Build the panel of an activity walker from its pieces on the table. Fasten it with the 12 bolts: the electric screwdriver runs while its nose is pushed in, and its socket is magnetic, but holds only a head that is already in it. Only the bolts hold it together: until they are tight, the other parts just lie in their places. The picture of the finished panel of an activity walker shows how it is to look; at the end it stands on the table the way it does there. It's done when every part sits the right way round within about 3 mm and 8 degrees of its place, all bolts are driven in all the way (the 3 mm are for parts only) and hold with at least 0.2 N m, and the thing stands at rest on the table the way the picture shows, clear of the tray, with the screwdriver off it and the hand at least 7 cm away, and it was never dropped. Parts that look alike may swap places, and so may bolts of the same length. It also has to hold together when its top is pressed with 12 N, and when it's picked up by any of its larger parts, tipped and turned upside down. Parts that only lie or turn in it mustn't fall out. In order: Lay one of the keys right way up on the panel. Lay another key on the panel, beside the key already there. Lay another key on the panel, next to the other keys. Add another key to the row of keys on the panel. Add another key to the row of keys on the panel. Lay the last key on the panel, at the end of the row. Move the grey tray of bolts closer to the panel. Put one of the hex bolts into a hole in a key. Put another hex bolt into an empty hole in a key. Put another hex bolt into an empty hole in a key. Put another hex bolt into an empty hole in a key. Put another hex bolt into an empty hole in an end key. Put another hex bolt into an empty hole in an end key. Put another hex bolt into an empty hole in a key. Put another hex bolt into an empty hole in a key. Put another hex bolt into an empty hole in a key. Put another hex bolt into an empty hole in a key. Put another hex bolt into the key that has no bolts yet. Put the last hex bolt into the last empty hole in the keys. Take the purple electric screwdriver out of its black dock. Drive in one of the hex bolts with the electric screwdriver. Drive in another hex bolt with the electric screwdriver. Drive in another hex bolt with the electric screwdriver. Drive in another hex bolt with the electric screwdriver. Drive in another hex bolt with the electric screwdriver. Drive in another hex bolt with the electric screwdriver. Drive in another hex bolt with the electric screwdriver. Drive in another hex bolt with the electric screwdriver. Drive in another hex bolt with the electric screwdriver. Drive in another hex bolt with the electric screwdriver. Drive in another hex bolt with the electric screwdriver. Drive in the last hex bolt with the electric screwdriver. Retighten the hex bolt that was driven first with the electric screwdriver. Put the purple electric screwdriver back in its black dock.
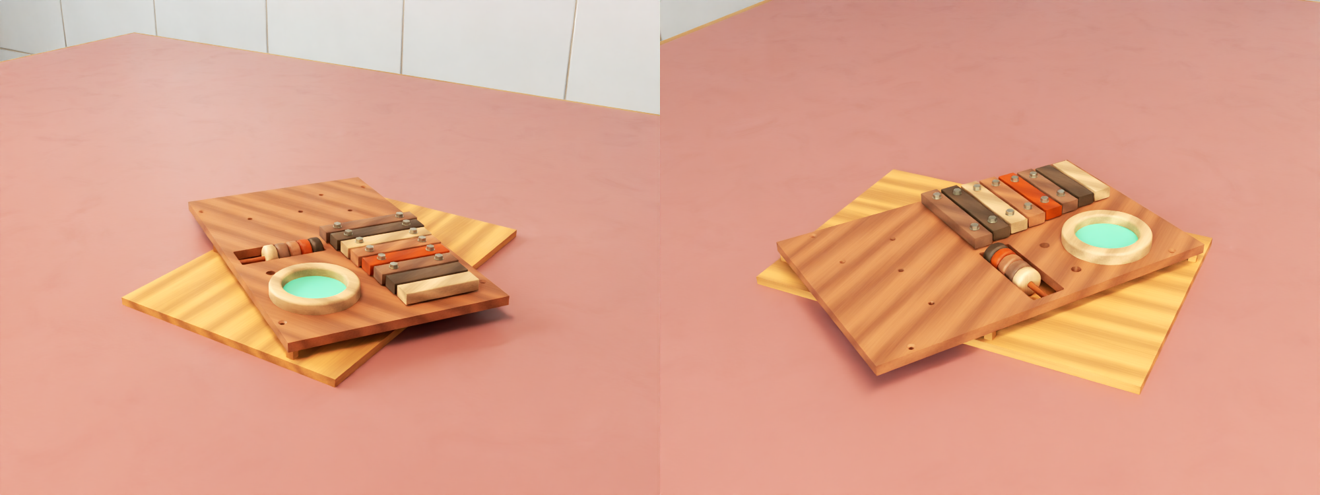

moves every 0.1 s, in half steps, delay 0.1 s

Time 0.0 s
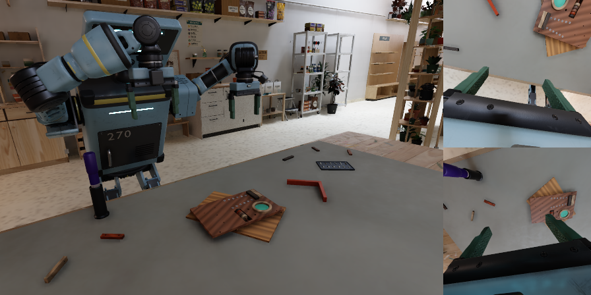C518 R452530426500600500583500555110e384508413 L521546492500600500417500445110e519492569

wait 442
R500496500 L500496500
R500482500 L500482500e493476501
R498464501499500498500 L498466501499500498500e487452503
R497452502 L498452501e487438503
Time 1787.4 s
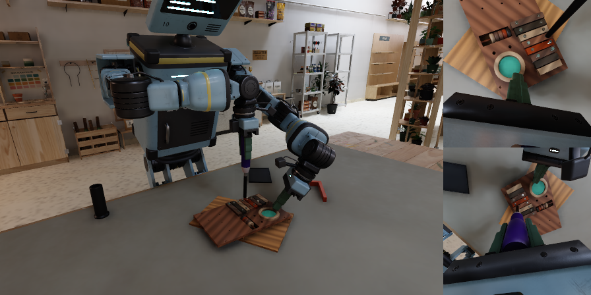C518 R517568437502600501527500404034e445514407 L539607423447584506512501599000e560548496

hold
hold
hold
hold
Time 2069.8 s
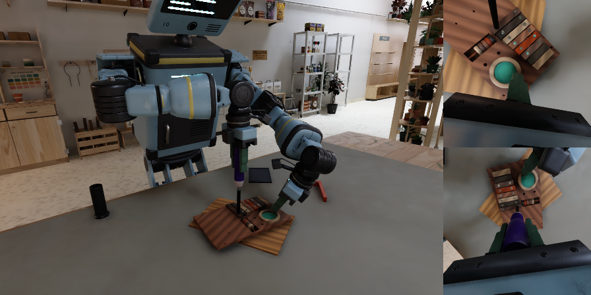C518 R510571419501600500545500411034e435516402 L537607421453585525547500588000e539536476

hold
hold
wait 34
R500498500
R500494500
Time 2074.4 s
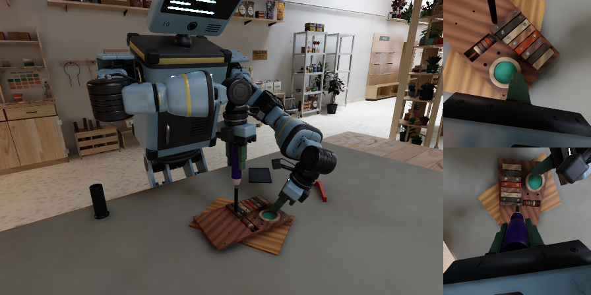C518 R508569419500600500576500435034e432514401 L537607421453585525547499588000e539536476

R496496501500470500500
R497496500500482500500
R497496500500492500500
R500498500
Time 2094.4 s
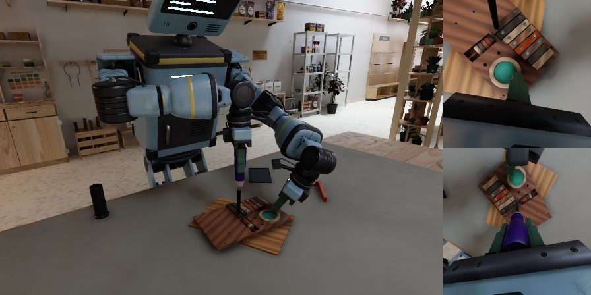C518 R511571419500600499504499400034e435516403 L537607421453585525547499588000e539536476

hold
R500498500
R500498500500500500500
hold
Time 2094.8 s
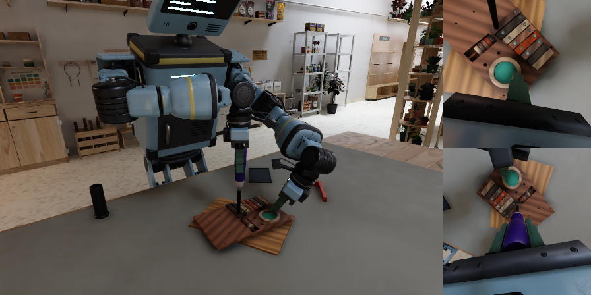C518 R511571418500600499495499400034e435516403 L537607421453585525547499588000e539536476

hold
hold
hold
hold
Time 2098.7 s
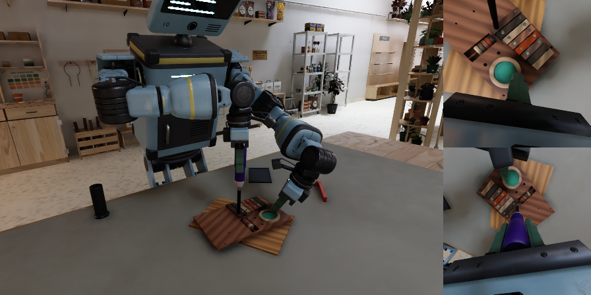C518 R511571418500600500495500400034e435516403 L537607421453585525547499588000e539536476

R500490503
R496490508
R494492512
R494492512
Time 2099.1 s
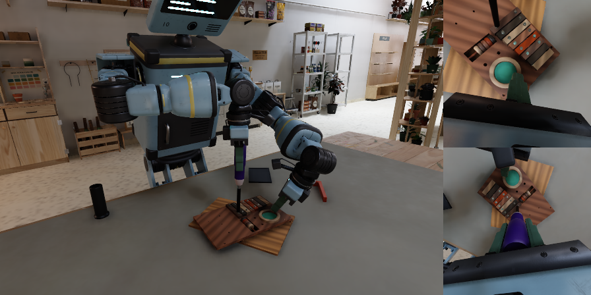C518 R510569419500600500495500400034e435516403 L537607421453585525547499588000e539536476

R495494509
hold
hold
hold
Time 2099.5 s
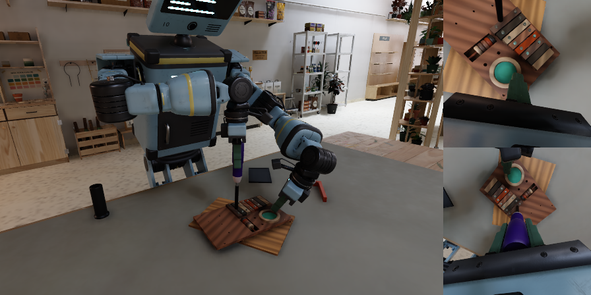C518 R509568421500600499495499400034e435515402 L537607421453585525547499588000e539536476

hold
hold
hold
hold
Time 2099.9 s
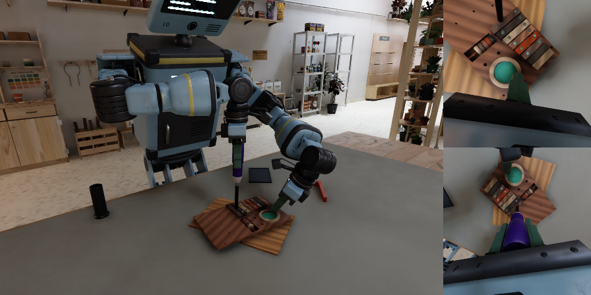C518 R509568421500600500495500400034e435515402 L537607421453585525547499588000e539536476

hold
hold
hold
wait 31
R500498500500496500500
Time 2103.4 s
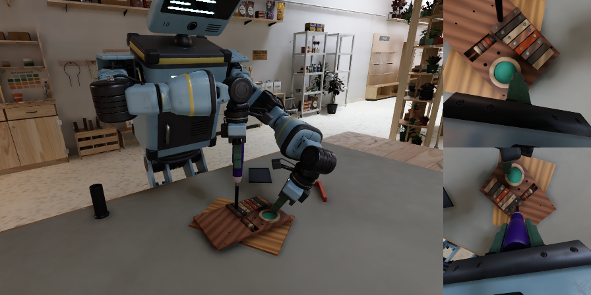C518 R509568421500600500495500400034e435515402 L537607421453585525547499588000e539536476

R498498501500492500500
R497498500500488500500
R497498500500488500500
R500498500500492500500
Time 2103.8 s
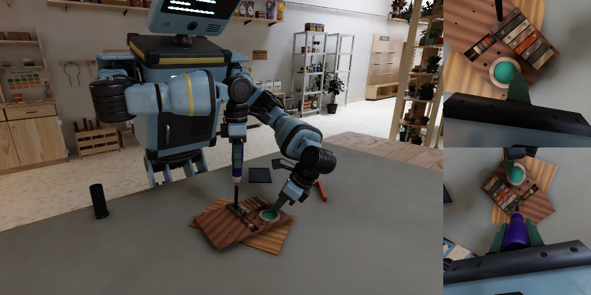C518 R509568421500600499502499400034e434515402 L537607421453585525547499588000e539536476

R500498500
hold
hold
hold
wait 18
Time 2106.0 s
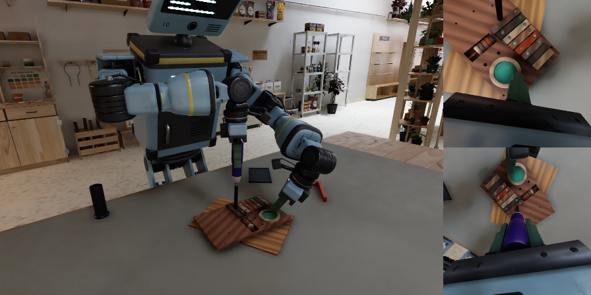C518 R509568421500600499504499400034e434515402 L537607421453585525547499588000e539536476

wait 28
R502500499
R503502495
R504504492
R507506489
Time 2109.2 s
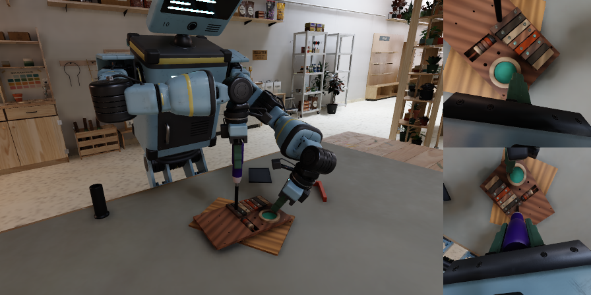C518 R509569420500600500504500400034e434515402 L537607421453585525547499588000e539536476

R508508488
R507506492
R503504495
hold
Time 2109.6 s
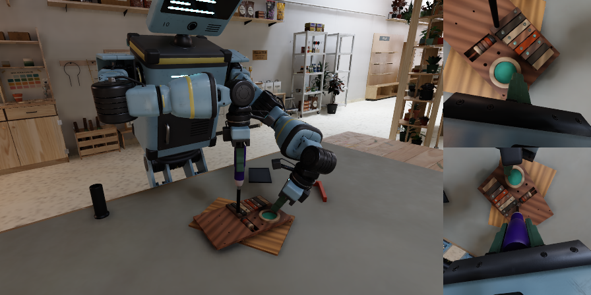C518 R510570419500600500504500400034e435516403 L537607421453585525547499588000e539536476

R500504500
hold
hold
R500500500
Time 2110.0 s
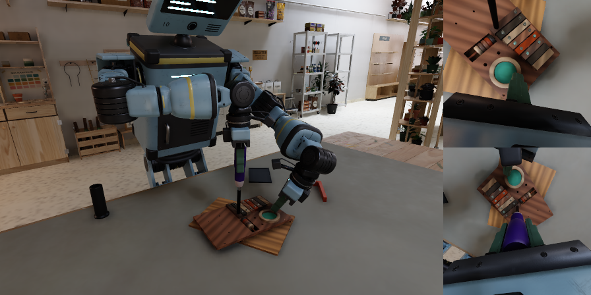C518 R511571419500600499504499400034e435516403 L537607421453585525547499588000e539536476

hold
hold
hold
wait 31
R500500500501492502500
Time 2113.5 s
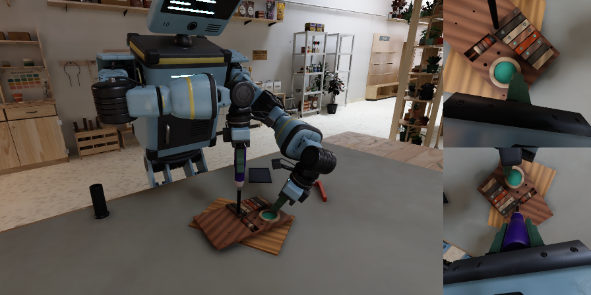C518 R511571419500600499504499400034e435516403 L537607421453585525547499588000e539536476

R500500500501478502500
R500500500501486502500
R499500498500512500500
R499500498500528500500
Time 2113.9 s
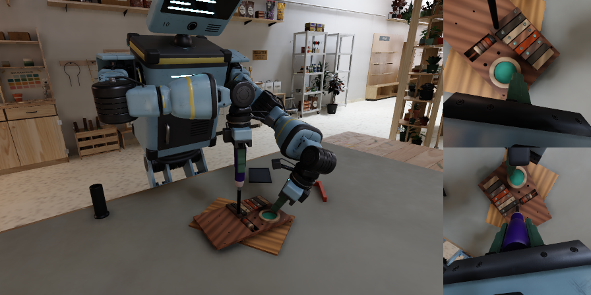C518 R511571419500600500509499400034e435516403 L537607421453585525547500588000e539536476

R500500497501532502500
R502500499501524502500
hold
hold
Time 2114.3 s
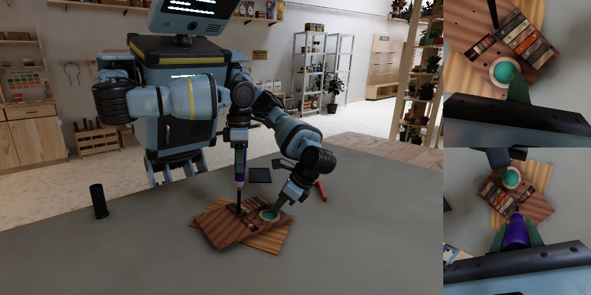C518 R511571418500600500492500400034e435517403 L537607421453585525547499588000e539536476

R498500501500500500500
hold
hold
hold
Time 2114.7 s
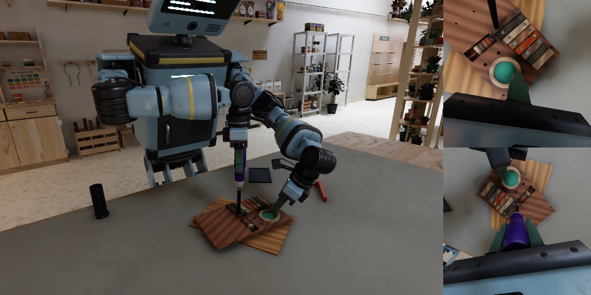C518 R511571418500600499492499400034e435517403 L537607421453585525547499588000e539536476

hold
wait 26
R500498500
R500494500
R500492503
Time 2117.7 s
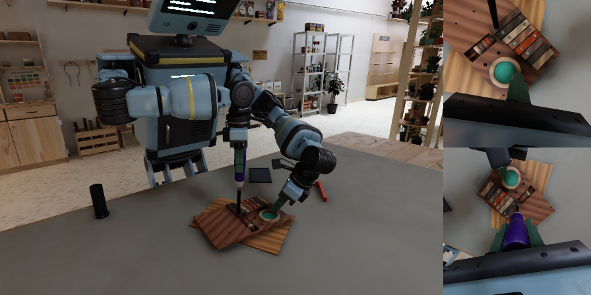C518 R511571418500600499492499400034e435517403 L537607421453585525547499588000e539536476

R498490507
R496490511
R495490509
R496492508
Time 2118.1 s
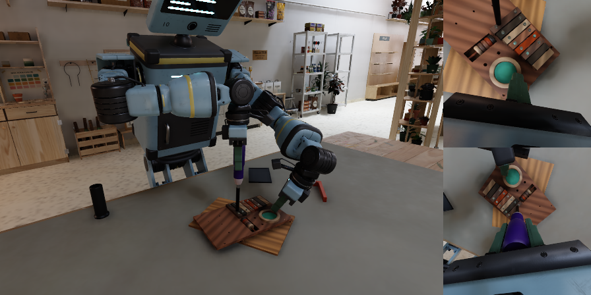C518 R510569420500600500492500400034e435516402 L537607421453585525547499588000e539536476

R498494507
hold
hold
hold
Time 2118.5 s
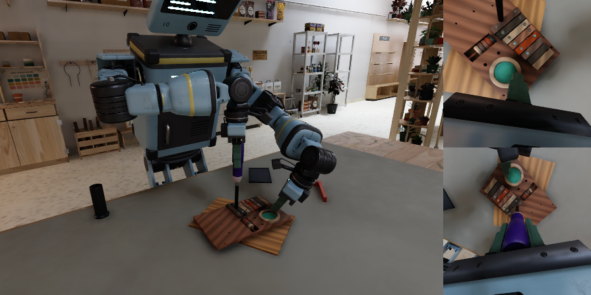C518 R509568421500600500492500400034e435516402 L537607421453585525547499588000e539536476

hold
hold
hold
hold
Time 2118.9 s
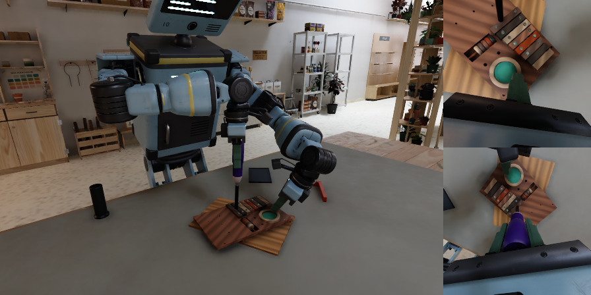C518 R509568421500600500492500400034e435516402 L537607421453585525547499588000e539536476

hold
hold
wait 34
R502500499
R503502495
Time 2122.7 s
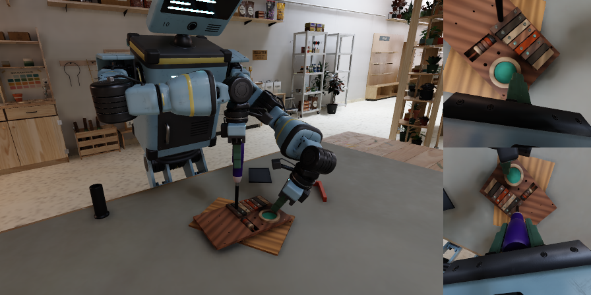C518 R509568421500600500492500400034e435516402 L537607421453585525547499588000e539536476

R504504489
R506506485
R506508488
R502506493
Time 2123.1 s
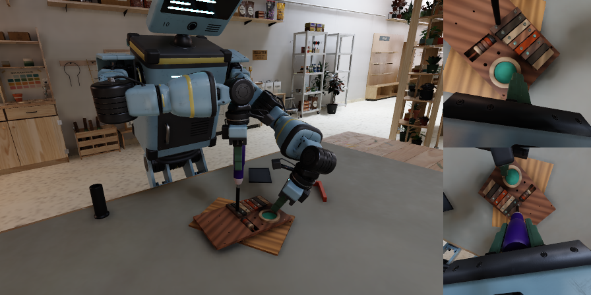C518 R510570419500600500492500400034e435516403 L537607421453585525547499588000e539536476

R500502497
R500502497
R502502499
R500502500
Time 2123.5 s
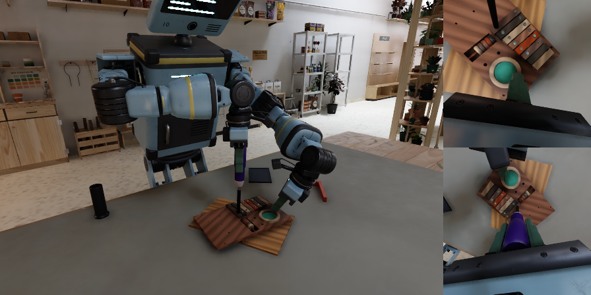C518 R511570418500600500492500400034e435517403 L537607421453585525547499588000e539536476

hold
hold
R500500500
hold
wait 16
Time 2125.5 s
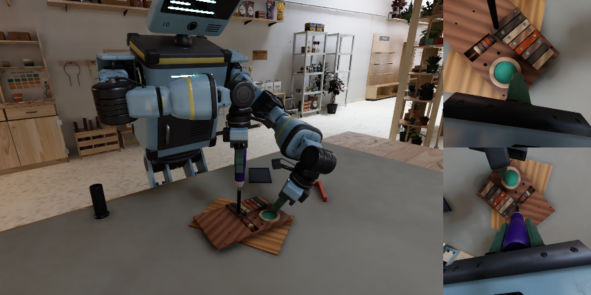C518 R511571418500600500492500400034e435517403 L537607421453585525547499588000e539536476

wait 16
R500500500500494500500
R500500500500482500500
R500500500500482500500
R500500500501504502500
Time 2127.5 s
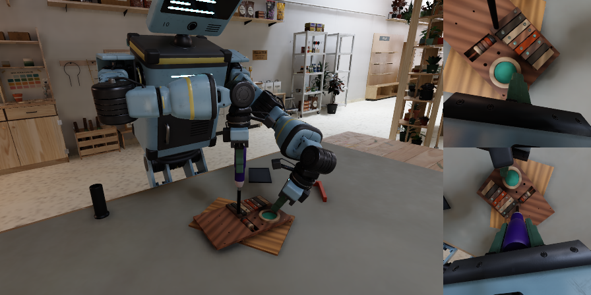C518 R511571418500600500500500400034e435517403 L537607421453585525547499588000e539536476

R502500499501524502500
R500500500500532500500e502496499
R500500500500528500500 Le502504503
hold
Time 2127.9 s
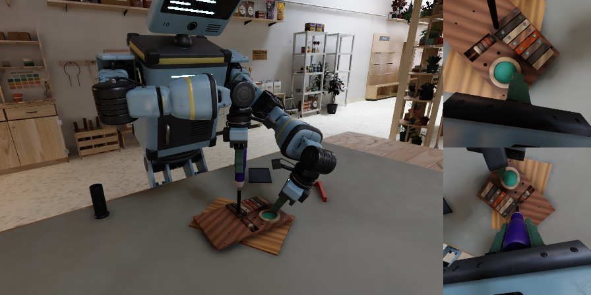C518 R511571418500600499483499401034e435516403 L537607421453585525547500588000e540537477

R500500500501504502500
R500500500
hold
hold
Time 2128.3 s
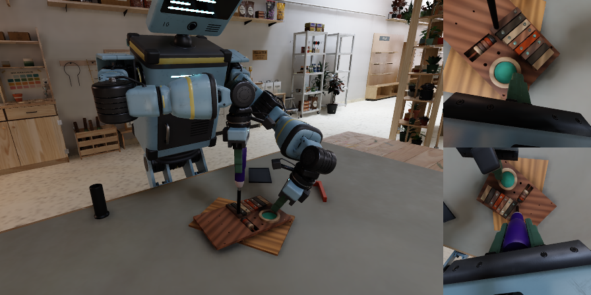C518 R511571418500600500480500402034e435516403 L537607421453585525547500588000e539536476

hold
hold
hold
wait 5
R500500500500500500500
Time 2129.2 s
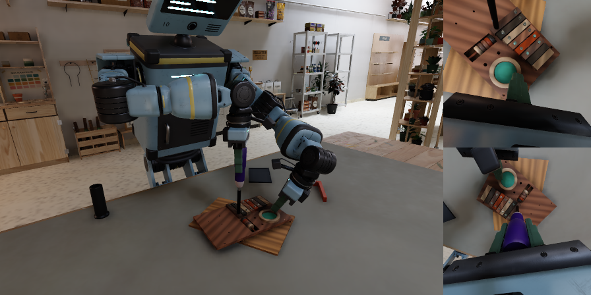C518 R511571418500600500480500402034e435516403 L537607421453585525547500588000e539536476

hold
hold
hold
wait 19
R499496498
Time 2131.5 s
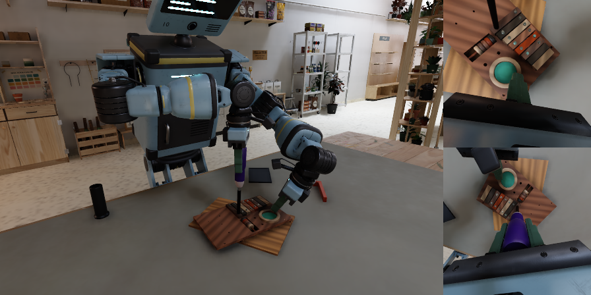C518 R511571418500600499480499402034e435516403 L537607421453585525547500588000e539536476

R499494498500496500500
R500494500500488500500
R498494501501478502500
R496494501501466502500
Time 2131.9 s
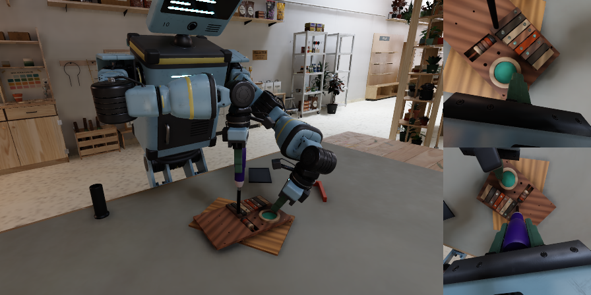C518 R510570418500600500486500401034e435516402 L537607421453585525547499588000e539536476

R496496501500456500500
R494496502500450500500
R494496502500448500500
R496496501500450500500
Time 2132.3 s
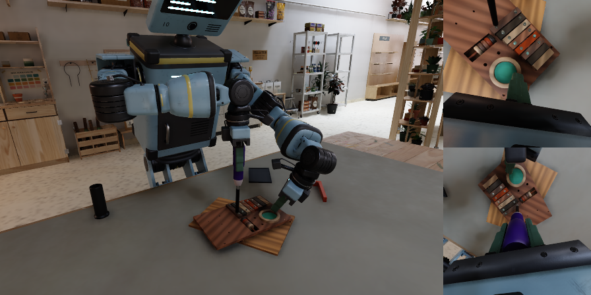C518 R509569419500600500516500401034e434515402 L537607421453585525547500588000e539536476

R496496501500450500500
R496496501500450500500
R496496501500450500500
R494496499500450500500
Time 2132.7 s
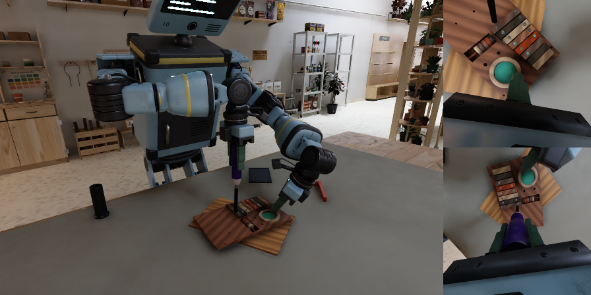C518 R508569419500600500552500415034e433514402 L537607421453585525547500588000e539536476

R494496499500450500500
R494496502500452500500
R497496502500460500500
R498498501500472500500
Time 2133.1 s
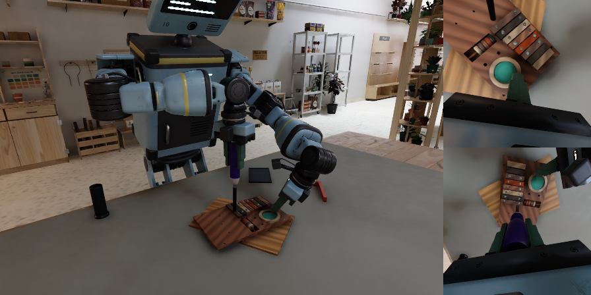C518 R507568419500600500582500443034e432514401 L537607421453585525547500588000e539536476

R499498498500484500500
R499498498
hold
hold
